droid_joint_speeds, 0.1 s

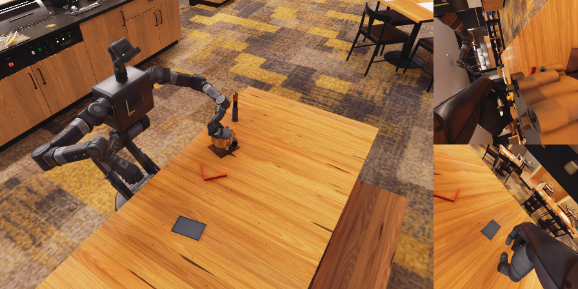R joints 60 85 -36 109 92 -75 4, 427 -403 303, 0 0 -100, 94 34 0, 9, tips 18 30 107, 18 64 108, 7 44 74, -10 40 66, -21 39 60. L joints 35 56 -37 99 121 -52 -134, 496 183 155, 72 -49 -50, 53 85 -6, 0, tips 18 -37 107, 20 -53 108, 7 -45 63, -10 -43 56, -22 -42 51. Torso joints 279. Base. Camera 1269 -990 1383, -41 61 -67, 84 54 -2

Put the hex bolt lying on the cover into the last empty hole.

[0.00, 0.00, 0.00, 0.00, 0.00, 0.00, 0.00, 0.91, 0.000, 0.000, 0.000, 0.000, 0.000, 0.000, 0.000, 0.000, 0.000, 0.000, 0.000, 0.000, 0.000, 0.000, 0.000, -0.54, -0.10, 0.43, 0.02, 0.35, 0.11, -0.86, 1.00, 0.000, 0.000, 0.000, 0.000, 0.000, 0.000, 0.000, 0.000, 0.000, 0.000, 0.000, 0.000, 0.000, 0.000, 0.000, 0.000, 0.000, 0.000, 0.00]
